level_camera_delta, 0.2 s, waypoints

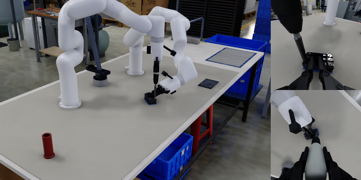R 129 555 1543, 2 100 0, -4 0 -100, 36. L 143 732 1583, -86 33 -39, -42 1 91, 13. Camera 788, 1 41 91, 100 -2 0

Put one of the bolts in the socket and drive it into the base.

R500507500500500500464 L500501500501500499500
